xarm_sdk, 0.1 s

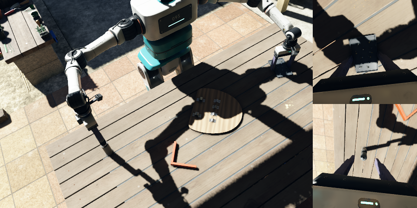R 390 -627 250, 0 0 -100, 100 -1 0, 80. L 481 536 12, 0 0 -100, -37 -93 0, 96. Base. Camera 1113 -584 1287, -54 21 -81, 51 85 -12
right.set_servo_cartesian([389.7, -626.8, 249.8, -179.9, -0.1, 89.6])
right.set_gripper_position(534)
left.set_servo_cartesian([480.9, 536.5, 12.0, -179.9, 0.0, -21.8])
left.set_gripper_position(636)
base.move(0.0, 0.0, 0.0)

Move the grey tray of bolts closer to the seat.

right.set_servo_cartesian([389.7, -626.7, 249.8, -179.9, 0.0, 89.5])
left.set_servo_cartesian([480.8, 537.9, 15.1, -180.1, -0.1, -21.9])
left.set_gripper_position(558)
base.move(-0.1, 0.0, 0.0)
